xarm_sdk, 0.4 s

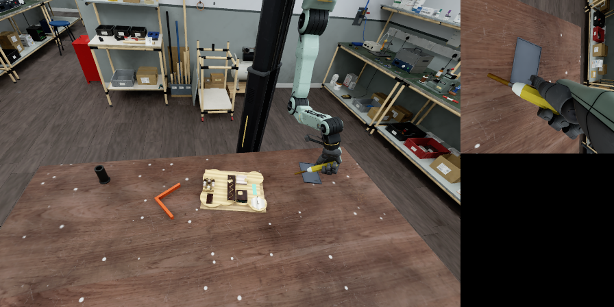R 467 -400 870, 31 -64 -71, 24 77 -59, 0, tips 81 114 95, 28 41 85, 7 39 70, -16 38 59. Base. Camera 408 -1215 1592, -37 64 -68, 82 57 9
arm.set_servo_cartesian([466.6, -399.7, 870.0, -140.1, 22.9, -179.4])
arm.set_gripper_position(0)
arm.move_thumb(80.6, 114.1, 94.9)
arm.move_index(28.0, 40.8, 84.6)
arm.move_middle(6.6, 38.5, 69.9)
arm.move_ring(-16.4, 38.2, 59.1)
base.move(0.0, 0.0, 0.0)

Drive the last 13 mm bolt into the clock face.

arm.set_servo_cartesian([519.8, -336.5, 842.0, -145.1, 12.1, -168.3])
arm.move_thumb(78.7, 114.0, 95.6)
arm.move_index(28.3, 40.9, 81.9)
arm.move_middle(6.4, 42.4, 68.5)
arm.move_ring(-15.9, 41.8, 58.5)
